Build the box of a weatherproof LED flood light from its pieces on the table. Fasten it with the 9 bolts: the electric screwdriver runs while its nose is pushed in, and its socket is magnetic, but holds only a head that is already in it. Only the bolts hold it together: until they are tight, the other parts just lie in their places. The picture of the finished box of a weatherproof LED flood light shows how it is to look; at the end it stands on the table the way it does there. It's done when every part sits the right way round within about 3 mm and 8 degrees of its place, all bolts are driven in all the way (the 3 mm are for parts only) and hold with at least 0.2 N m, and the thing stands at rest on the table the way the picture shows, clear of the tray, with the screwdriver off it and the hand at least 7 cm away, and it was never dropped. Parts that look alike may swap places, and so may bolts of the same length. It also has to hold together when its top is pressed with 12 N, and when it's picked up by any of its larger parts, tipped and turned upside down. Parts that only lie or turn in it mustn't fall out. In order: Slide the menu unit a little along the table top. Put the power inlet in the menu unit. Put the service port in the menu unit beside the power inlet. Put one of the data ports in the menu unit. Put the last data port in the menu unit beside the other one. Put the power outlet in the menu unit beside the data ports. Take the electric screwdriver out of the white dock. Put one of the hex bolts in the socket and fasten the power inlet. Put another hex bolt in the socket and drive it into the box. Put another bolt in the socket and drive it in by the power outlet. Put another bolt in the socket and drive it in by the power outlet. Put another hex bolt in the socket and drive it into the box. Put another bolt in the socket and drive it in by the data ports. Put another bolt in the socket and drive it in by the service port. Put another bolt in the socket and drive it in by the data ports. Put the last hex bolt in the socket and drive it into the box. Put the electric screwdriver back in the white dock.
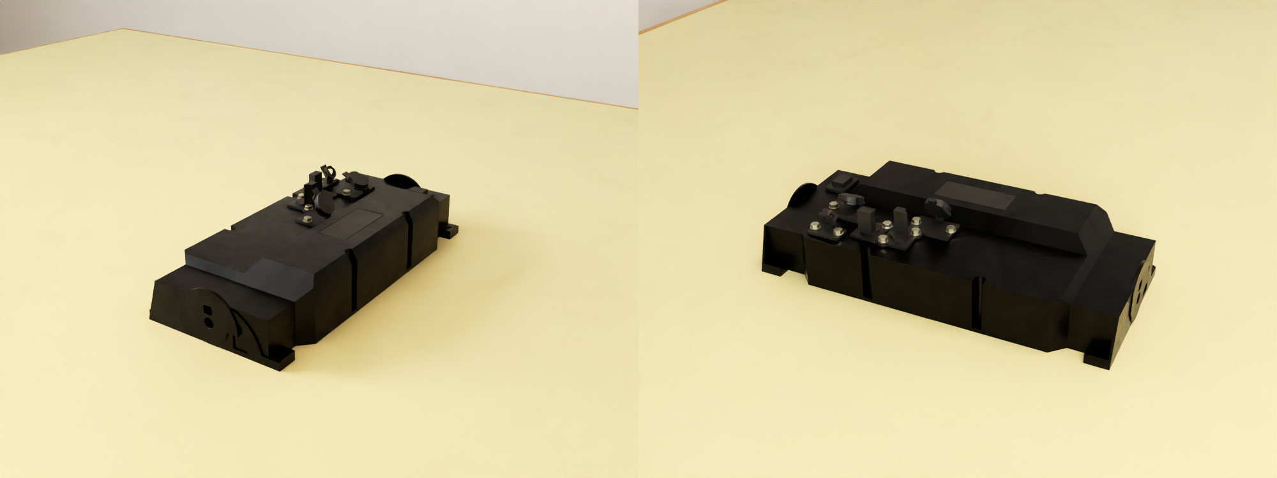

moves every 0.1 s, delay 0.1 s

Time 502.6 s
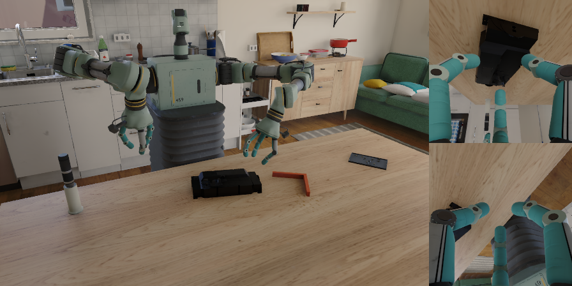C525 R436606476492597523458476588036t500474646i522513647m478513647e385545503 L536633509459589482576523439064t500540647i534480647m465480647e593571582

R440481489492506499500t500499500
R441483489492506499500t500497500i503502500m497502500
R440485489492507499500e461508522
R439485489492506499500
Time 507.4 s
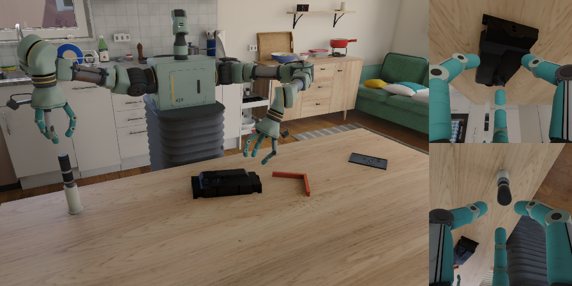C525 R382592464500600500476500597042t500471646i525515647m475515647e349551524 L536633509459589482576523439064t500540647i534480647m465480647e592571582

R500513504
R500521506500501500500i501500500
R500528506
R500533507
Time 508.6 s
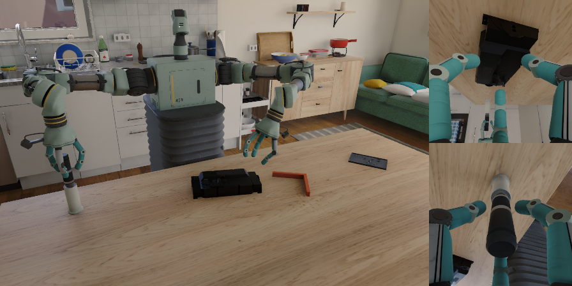C525 R382623466500600501476500597045t500469646i527515647m474515647e343567525 L536633509459589482576523439064t500540647i534480647m465480647e592571582

R500516501
R500510501
hold
hold
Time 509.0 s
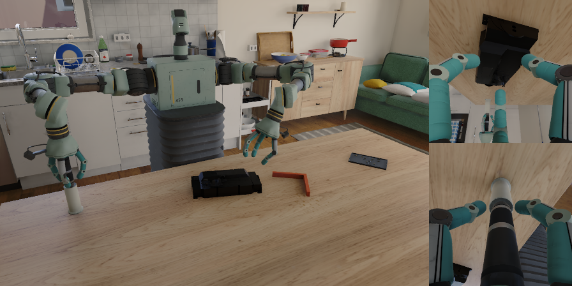C525 R382631466500600501476500597045t500469646i527515647m474515647e343570525 L536633509459589482576523439064t500540647i534480647m465480647e592571582

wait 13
R500500502
R499503501
R498505501
R499506501
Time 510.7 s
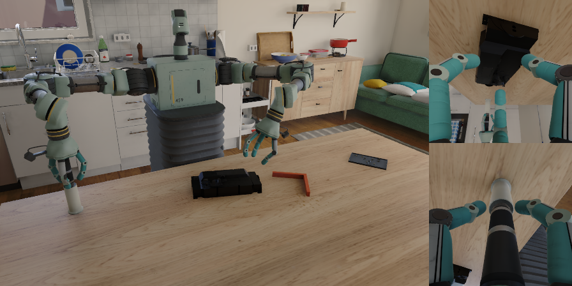C525 R382632466500600500476500597045t500469646i527515647m474515647e343570525 L536633509459589482576523439064t500540647i534480647m465480647e592571582

R499506502
R499505502t500501500i498499500m502499500
Rt500505500i495497500m505497500
hold
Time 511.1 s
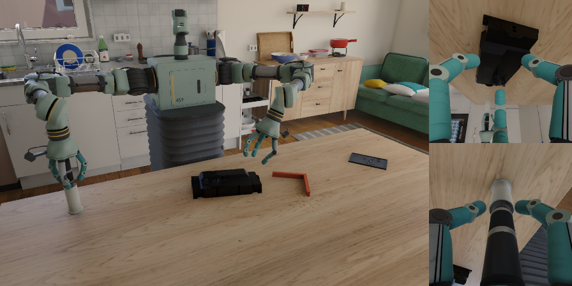C525 R382632466500600500476500597045t500469646i527515647m474515647e343570525 L537633509459589482576523439064t500540647i534480647m465480647e592571582

Rt500505500i495498500m504497500
Rt500504499i494497498m506497498
Rt500511496i485492493m515491493
Rt500516493i480488489m520488489
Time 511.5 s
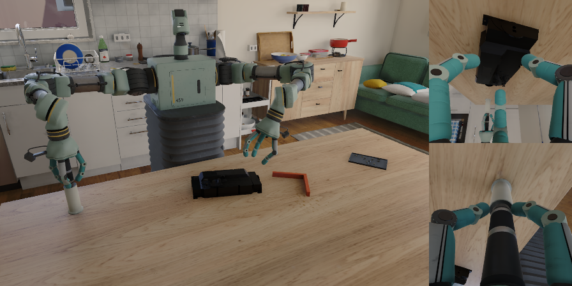C525 R382632466500600500476500597033t500475646i521512647m479512647e343570525 L536633509459589482576523439064t500540647i534480647m465480647e592571582

Rt500516493i478487488m520488489
Rt500520490i472483481m525486483
hold
Rt500519490
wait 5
Rm525487483
Re500518498
hold
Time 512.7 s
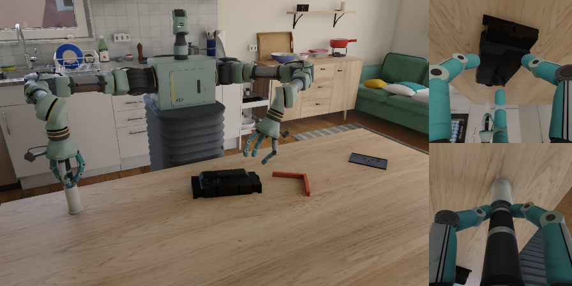C525 R382632466500600500476500597023t500480645i519511646m484509644e343570525 L536633509459589482576523439064t500540647i534480647m465480647e592571582

hold
R499503501m524486483
R498501501
R498495502
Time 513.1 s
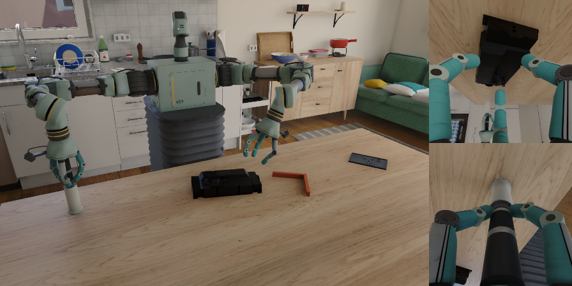C525 R382632466500600500476500597023t500480645i519511646m484509644e343574525 L536633509459589482576523439064t500540647i534480647m465480647e592572582

R499488502i473484482m525486483
R499477502
R500467502
R501460502
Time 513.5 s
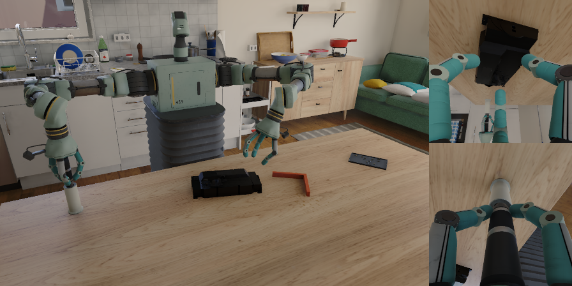C525 R381630466500600500476500597023t500480645i518511646m484509645e342574525 L536633508459589482576523439064t500540647i534480647m465480647e592572582

R501456502
R501453501
R501452501
R501453502
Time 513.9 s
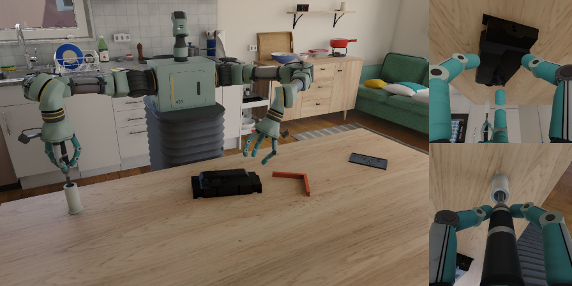C525 R381616466500600500476500597023t500480645i518511646m484509645e343570525 L536633509459589482576523439064t500540647i534480647m465480647e592572582

R501456502500499501500
R500464502
R500473501
R500484501
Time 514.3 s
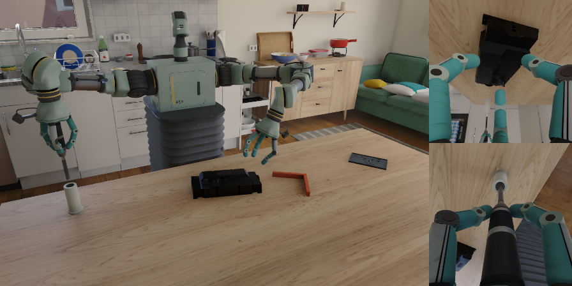C525 R381601466500600500476500597023t500480645i518511646m484509645e346563524 L536633509459589482576523439064t500540647i534480647m465480647e592572582

R500491501
hold
hold
hold
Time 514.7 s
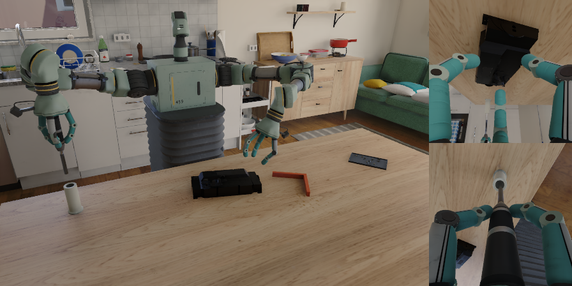C525 R381598466500600500475500597023t500480645i518511646m484509645e346561523 L536633509459589482576523439064t500540647i534480647m465480647e592572582

hold
Rm525487483
hold
Ri473483482
hold
hold
hold
hold
hold
hold
hold
hold
hold
hold
hold
hold
hold
hold
hold
hold
hold
hold
hold
hold
hold
hold
Ri473483481
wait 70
B500505500
B500516500
B500529500
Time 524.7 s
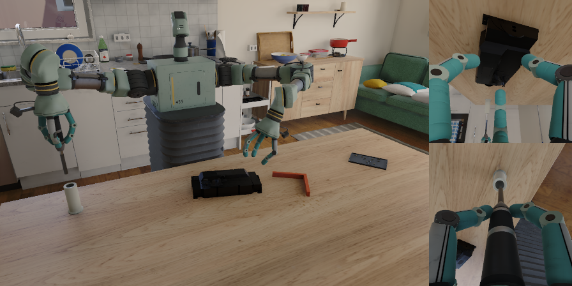C525 R381598466500600500475500597023t500480645i518511646m484509645e347561524 L536633509459589482576522439064t500540647i534480647m465480647e593572582

B500542501
B500552501
B499560501
B499565501
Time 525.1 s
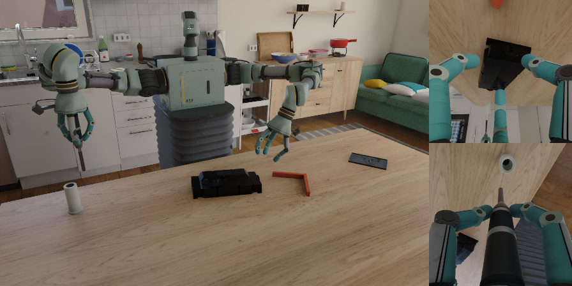C525 R396598472500600500475500597023t500480645i518511646m484509645e362561530 L551633515459589482576523439064t500540647i534480647m465480647e608572590

B500567501
B500566501
B500562501
B499555501
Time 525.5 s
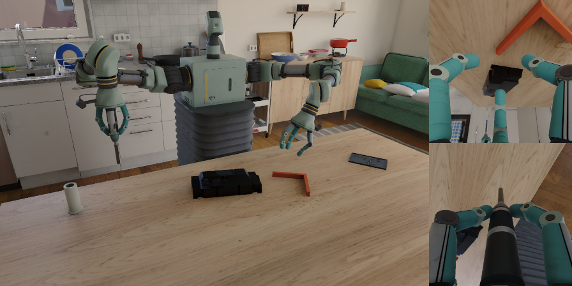C525 R421598484500600500475500597023t500480645i518511646m484509645e386561541 L576633527459589482576523439064t500540647i534480647m465480647e632572600

B500546501
B500534501
B500521500
hold
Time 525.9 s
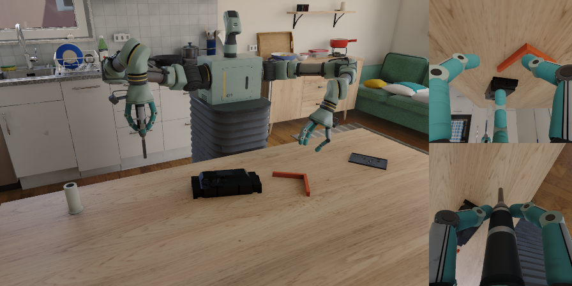C525 R440597492499600500475500597023t500480645i518511646m484509645e404562548 L595633535459589481576523440064t500540647i534480647m465480647e650572609

hold
hold
hold
hold
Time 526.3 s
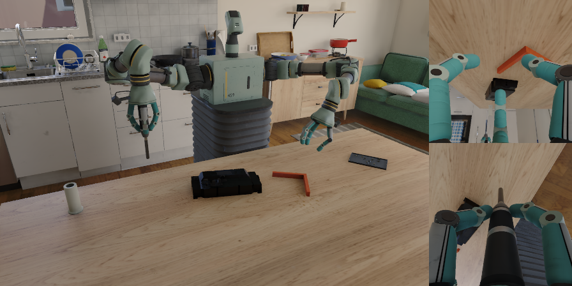C525 R440598492500600500475500597023t500480645i518511646m484509645e406562549 L595633536459589482576522440064t500540647i534480647m465480647e652572609

hold
hold
hold
hold
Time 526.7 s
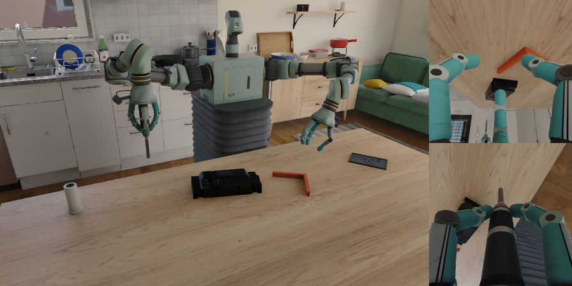C525 R441598492500600500475500597023t500480645i518511646m484509645e406561549 L596633536459589482576523440064t500540647i534480647m465480647e652572610

hold
hold
hold
hold
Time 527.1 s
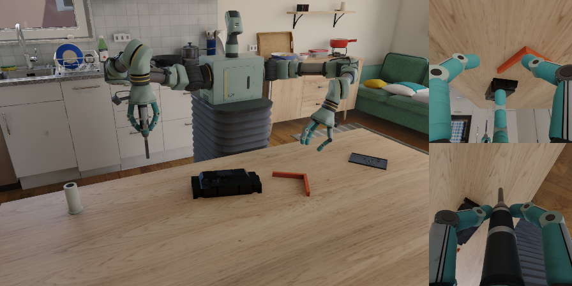C525 R441598492500600500475500597023t500480645i518511646m484509645e406561549 L596633536459589482576523440064t500540647i534480647m465480647e652572610

hold
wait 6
R502495502 L504498502500500499500
R506492504500500499500 L511497504501500498500t500498500i498501500m502501500
R516491508501500498500 L524496507502500496500t500497499i497502499m503502499
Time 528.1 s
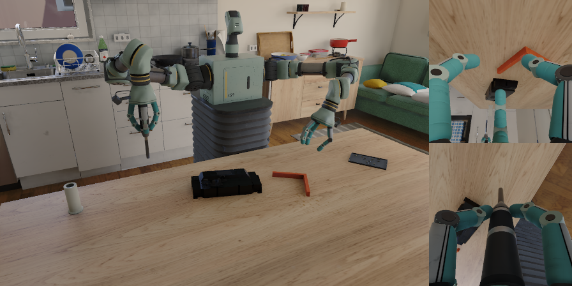C525 R441598492500600500475500597023t500480645i518511646m484509645e406561549 L596633536460590482577522440064t500540647i534480647m465480647e652572610

R528492513502501496500 L536496511503500494500t500494499i492504498m507505498
R541497518503501495500 L546496513503500492500t500490498i488507497m512507497
R550501521503502493500 L553495514504500491500t500490498i488507497m512507497
R556505523503502493500 L556493513504500491500t500492498i491505497m509505497
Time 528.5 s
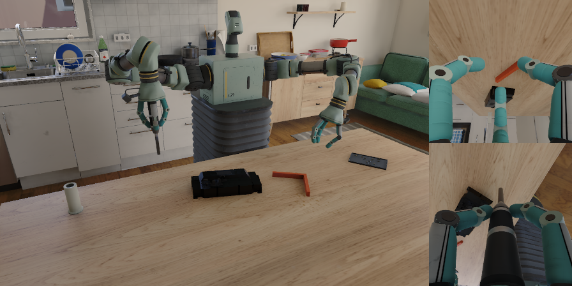C525 R451596496504600503476498597023t500480645i519511646m484509645e407561548 L609632539466593484578518440046t500532646i526485645m474485645e653569613

R558505523503502492500 L557492513504500491500t500493499i492504498m508504498
R558505524504501492500 L557492513504501490500t500494499i495503499m505503499
R558505524504501491500 L558492514504500490500i496503500m505503500
R559506525504502491500 L558492514505500490500t500496500i496502500
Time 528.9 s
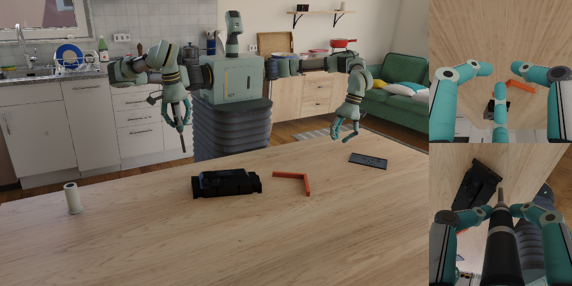C525 R471599504513599506477497597023t500480645i519511646m484509645e411563544 L629630543476597489579513441026t500523644i517490643m482490643e655565619

R559507524504502491500 L557491513505500490500t500496500i496502500m504502500
R559507524504502492500 L556491513505500490500t500496500
R559506523504502492500 L556491513504500490500t500496499i496502499m504502499
R558506524504502492500m524486484e527506480 L554492514504500490500t500496499i497502499m503502499
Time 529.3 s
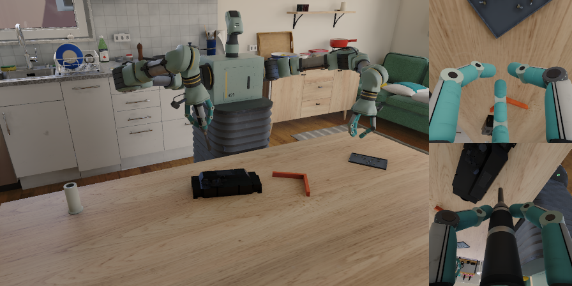C525 R491602512522597510479494598023t500480645i519511646m485509644e418566538 L649627547487599495581507441018t500519644i513492643m486492643e655562621

R557507525504501491500 L551493514504501491500t500496499i495503498m505503498
R556507525504501491500 L542494511504501492500t500496500
R556506524504501491500i472484481 L531496508503500494500t500497500i496502499m504502499
R557506522504502492500 L518497504t500497500i497502500m503502500
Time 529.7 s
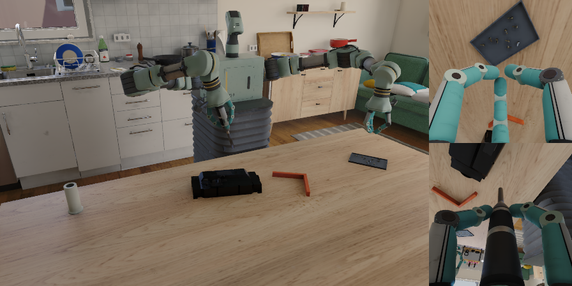C525 R511604520531594514480492598023t500480645i519511646m485509645e426568531 L666625552497600499581502441007t500514643i509495641m491495641e655559622

R557507522504502492500 Lt500497500i497502500m503502500
R556508522504502492500 L502498501500500499500t500497500
R555508523504502492500 Lt500497499i497502499m503502499
R556508522504502492500 Lt500497499i496502499m504502499
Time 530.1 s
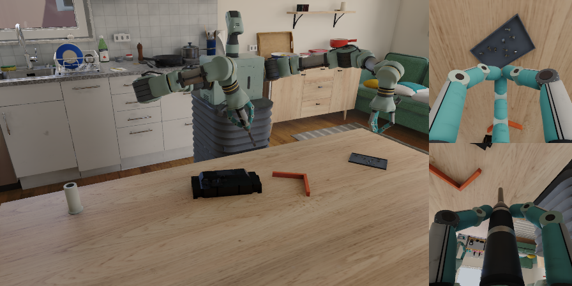C525 R531608527539590518481488598023t500480645i518511646m485509645e439572524 L670625552499600500581501441002t500511643i507497642m493496642e655559621

R557509522504501492500i473483481
R556508522504501492500 Lt500497500
R552507522504501492500m524487484e541515491 L499499501i496502498m504502498
R543504519503501493500 Lt500497499i495502498m505502498
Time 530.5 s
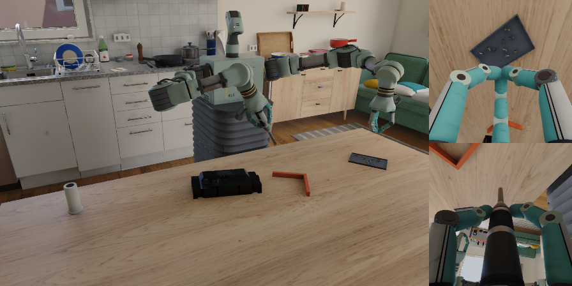C525 R551611535547585522481485597023t500480645i518511646m485509645e453578519 L670625552500600500581501441000t500510643i506497642m493497642e655559621

R532502514503501495500 Lt500497499
R519501508 Lt500496499
Li494503498m506502498
Lt500496498i494503497m506503497
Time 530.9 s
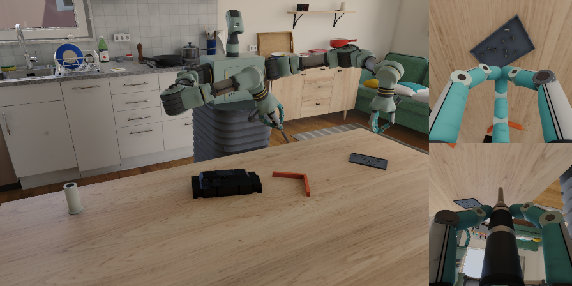C525 R562612539552582524482483597023t500480645i519511646m485509645e463581518 L670625552499600500581500441000t500509644i506497643m493497643e655559621

R498498500500500499500 Lt500496498i493503497
Lt500495498m507503497
hold
R499498501 Li493503496
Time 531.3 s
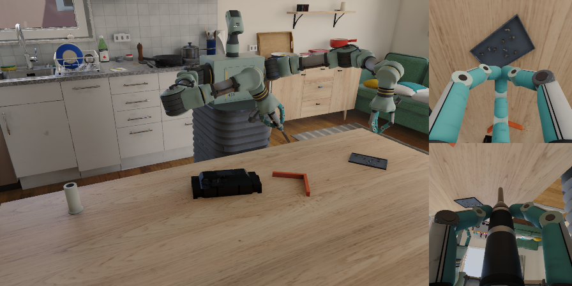C525 R562612539553582524481483597023t500480645i519511646m485509645e464582518 L670625552499600500581501441000t500509644i506497644m494497643e655559621

Lt500495498i493504496m507504496
Li492504496
Lt500494497
Lm508504496
hold
hold
hold
hold
hold
hold
hold
hold
hold
hold
hold
hold
hold
hold
hold
hold
hold
hold
hold
hold
hold
Rm523486484
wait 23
L498499501500501500500t500496498i495502497m505502497
L499501501499504500500t500495497i493504496m507503496
L500504501498510500500t500494497i492504495m508504495
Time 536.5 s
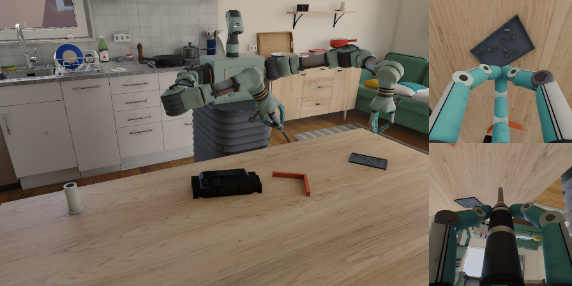C525 R563612539553582524481483597023t500480645i518511646m485509645e464582518 L670625552499600500581501441000t500508645i506497644m494497644e655559621

L501509501496519500500
L501515501494528499500
L502519501493535499500
L502521501492540498500
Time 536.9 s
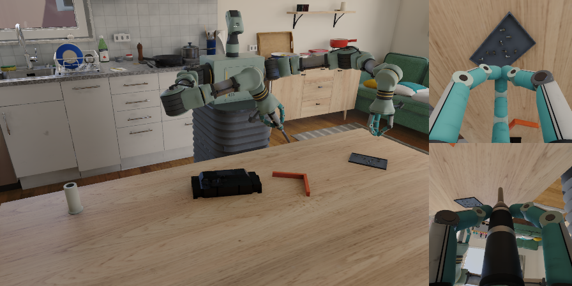C525 R562612539553582524481483597023t500480645i518511646m485509645e464582518 L670629552499600496564497424000t500508645i506497644m494497644e656561623

L503522501491542497500
L502522501491542496500
L502521501491540496500
L501518501492536495500
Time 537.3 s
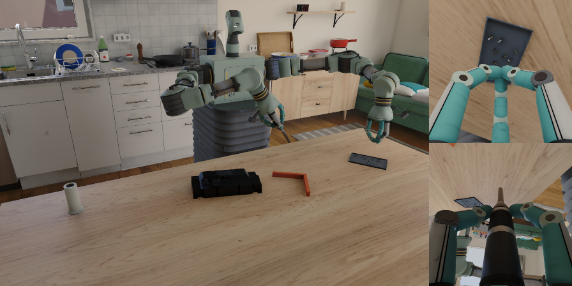C525 R563612539553582524481483597023t500480645i518511646m485509645e464582518 L671638552498599486520487403000t500508645i506497644m494497644e659566628

Rm524487484 L501514501493528496500e502509505
L500508500495519497500
L499504501497510498500
L498499501499505499500
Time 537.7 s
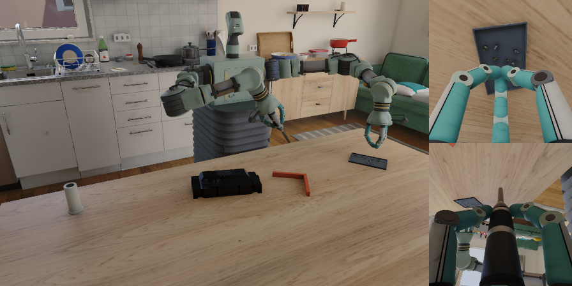C525 R562613539552582524481483597023t500480645i519511646m485509645e464582518 L672643551497598480488480403000t500508645i506497644m494497644e660570631

hold
L499498501
hold
hold
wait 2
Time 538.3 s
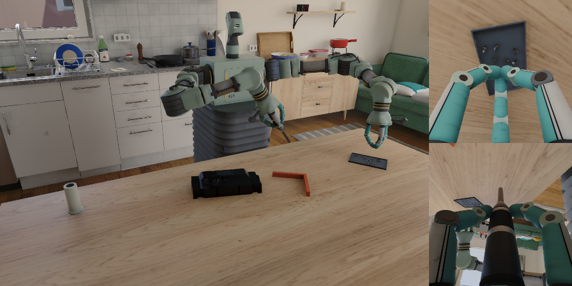C525 R563612539553582524481483597023t500480645i518511646m485509645e464582518 L672643552497598480485479403000t500508645i506497644m494497644e660570632

hold
hold
hold
hold
hold
hold
Rm523486484
hold
hold
Ri473483481
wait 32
Lt500503502i504497503m496497503
L498501500m497497503
L498506499
L497515497
L496523495
Ri473482481 L496527495
